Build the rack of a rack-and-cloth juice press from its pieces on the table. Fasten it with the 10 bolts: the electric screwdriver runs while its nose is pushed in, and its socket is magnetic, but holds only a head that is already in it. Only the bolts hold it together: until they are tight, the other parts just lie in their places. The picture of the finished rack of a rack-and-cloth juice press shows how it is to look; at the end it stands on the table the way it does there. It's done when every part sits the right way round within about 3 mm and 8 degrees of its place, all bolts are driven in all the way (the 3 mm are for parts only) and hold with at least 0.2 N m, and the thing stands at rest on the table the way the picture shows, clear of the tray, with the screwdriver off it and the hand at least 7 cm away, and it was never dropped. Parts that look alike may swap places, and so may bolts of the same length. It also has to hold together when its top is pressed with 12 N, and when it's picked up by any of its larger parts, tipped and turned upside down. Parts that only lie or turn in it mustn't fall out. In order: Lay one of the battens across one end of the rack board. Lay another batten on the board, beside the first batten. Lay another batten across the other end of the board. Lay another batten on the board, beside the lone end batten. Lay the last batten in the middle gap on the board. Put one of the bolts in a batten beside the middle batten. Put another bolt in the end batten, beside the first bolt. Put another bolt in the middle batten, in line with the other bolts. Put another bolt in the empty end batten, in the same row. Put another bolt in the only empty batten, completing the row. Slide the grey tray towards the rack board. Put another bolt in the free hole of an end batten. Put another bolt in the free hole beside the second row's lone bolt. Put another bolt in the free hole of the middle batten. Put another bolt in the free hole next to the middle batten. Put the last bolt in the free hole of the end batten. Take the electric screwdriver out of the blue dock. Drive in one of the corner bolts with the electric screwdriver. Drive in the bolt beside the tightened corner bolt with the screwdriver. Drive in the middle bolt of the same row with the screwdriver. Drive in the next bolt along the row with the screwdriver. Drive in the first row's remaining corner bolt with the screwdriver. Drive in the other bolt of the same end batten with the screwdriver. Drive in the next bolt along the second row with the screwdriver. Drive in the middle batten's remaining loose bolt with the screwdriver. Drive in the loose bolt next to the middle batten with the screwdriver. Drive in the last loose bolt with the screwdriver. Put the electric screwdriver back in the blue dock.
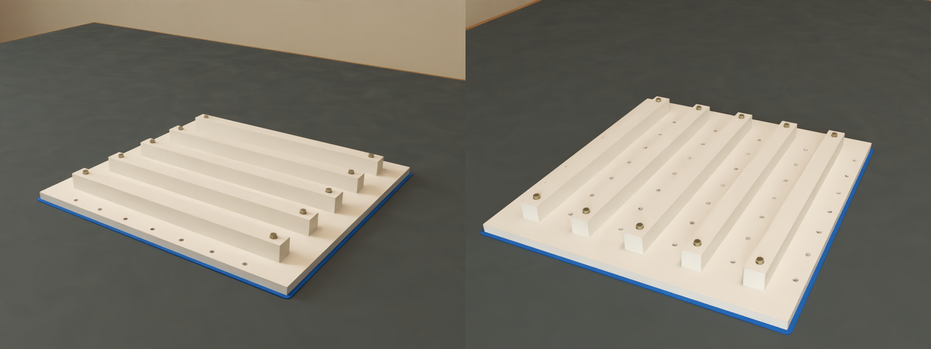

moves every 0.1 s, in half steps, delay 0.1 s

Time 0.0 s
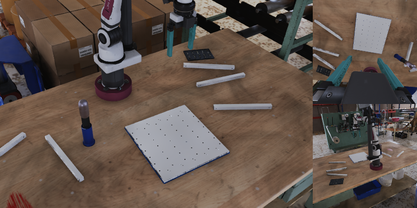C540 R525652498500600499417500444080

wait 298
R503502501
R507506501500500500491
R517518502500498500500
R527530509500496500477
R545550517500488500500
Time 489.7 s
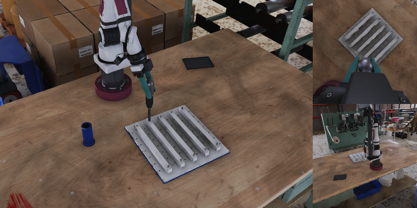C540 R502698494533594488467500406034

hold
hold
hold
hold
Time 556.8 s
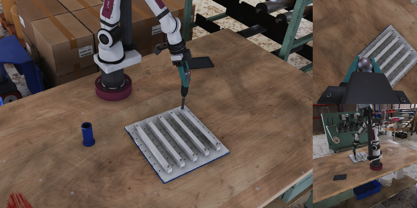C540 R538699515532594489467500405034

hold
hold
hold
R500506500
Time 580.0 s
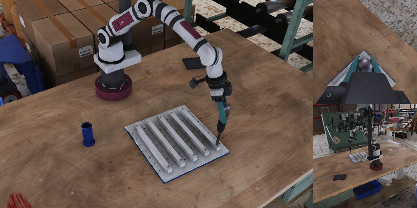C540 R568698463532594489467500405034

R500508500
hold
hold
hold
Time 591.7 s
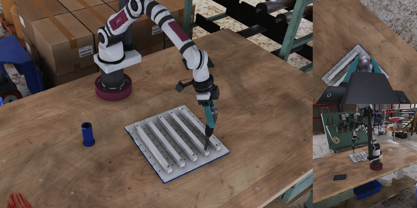C540 R556697456532594489467500405034

R500508500
hold
R500508500
hold
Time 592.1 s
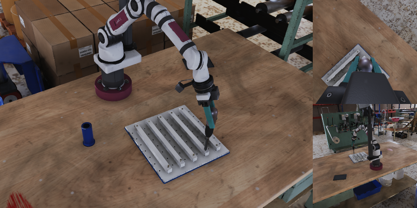C540 R556698456532594489467500405034

R500508500
R500508500
hold
hold
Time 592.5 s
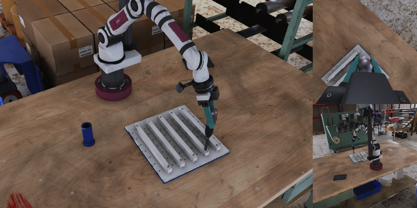C540 R556698456532594489467500405034

R500508500
hold
hold
hold
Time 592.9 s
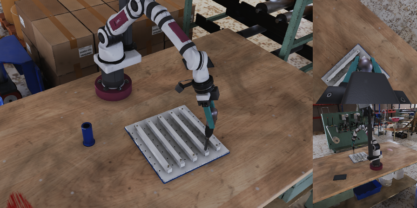C540 R556698456532594489467500405034

hold
hold
hold
hold
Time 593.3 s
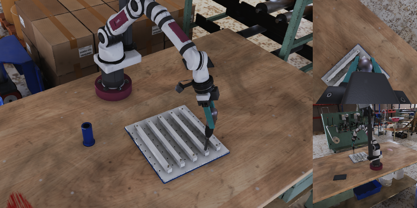C540 R556698456532594489467500405034

hold
hold
R500508500
hold
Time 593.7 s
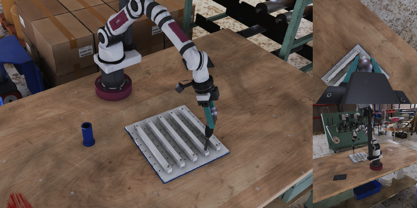C540 R556698456532594489467500405034

hold
hold
hold
R500508500
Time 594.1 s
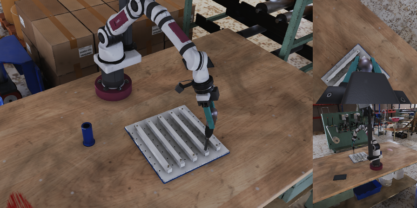C540 R556698456532594489467500405034

hold
hold
hold
hold
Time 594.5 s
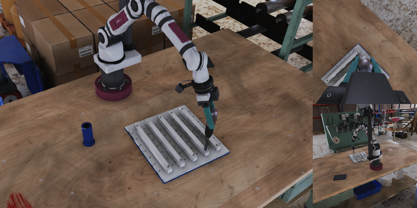C540 R556698456532594489467500405034

hold
R500508500
hold
hold
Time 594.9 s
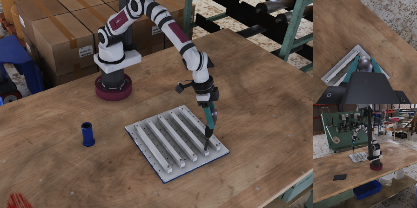C540 R556699456532594489467500405034

hold
hold
R500508500
hold
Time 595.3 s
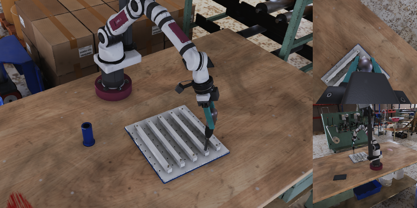C540 R556699456532594489467500405034

hold
hold
hold
R500508500
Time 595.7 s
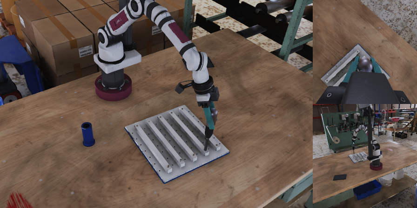C540 R556699456532594489467500405034

hold
hold
hold
R500508500
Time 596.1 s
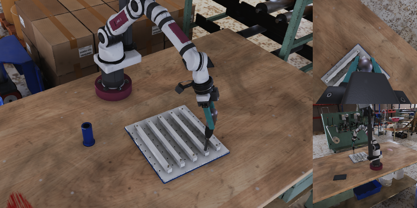C540 R556699456532594489467500405034

hold
hold
hold
hold
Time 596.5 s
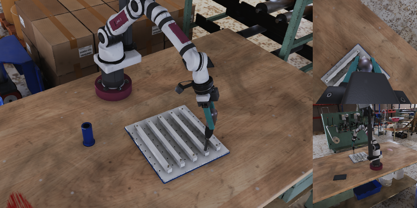C540 R556699456532594489467500405034

R500508500
hold
hold
R500508500
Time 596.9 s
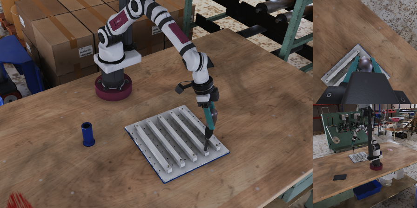C540 R556699456532594489467500405034

hold
hold
hold
R500508500
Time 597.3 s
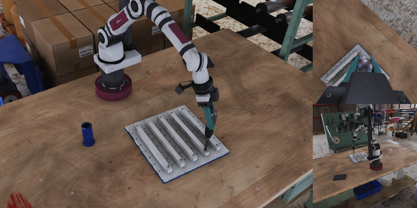C540 R556699456533594489468500405034

hold
hold
hold
hold
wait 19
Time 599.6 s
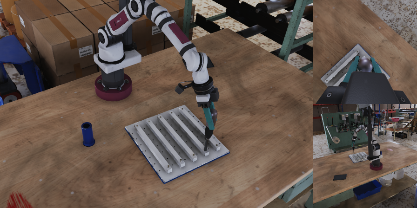C540 R556699456532594489467500405034

hold
hold
hold
hold
hold
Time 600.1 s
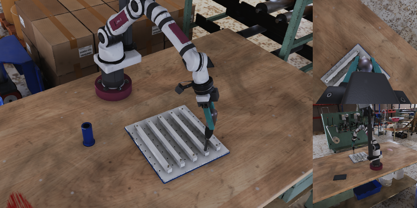C540 R556699456532594489467500405034

hold
hold
hold
hold
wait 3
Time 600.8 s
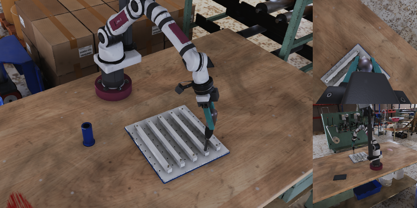C540 R556699456532594489467500405034

hold
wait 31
R500504500
R500498500
R500488500
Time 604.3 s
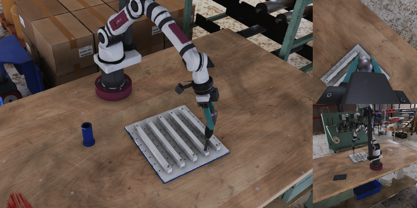C540 R556699456532594489467500405034

R497476499
R487458493
R473456482
R457472473
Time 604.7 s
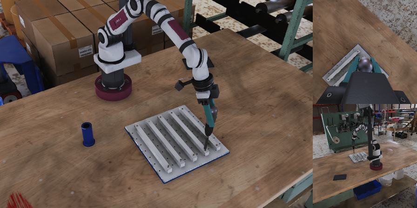C540 R555695456532594489467500406034

R450490469
R458498475
R471502483
R485502492
